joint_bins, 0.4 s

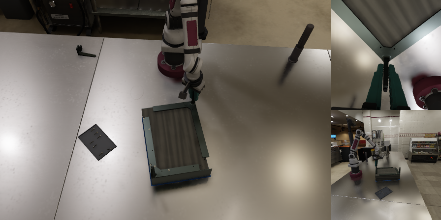R joints -13 19 122 -5 54 -157, 279 96 125, -15 9 -98, -52 -85 0, 11. Camera 981 36 1108, -54 -5 -84, -8 100 0

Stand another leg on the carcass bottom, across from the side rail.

127 128 128 127 128 129 78
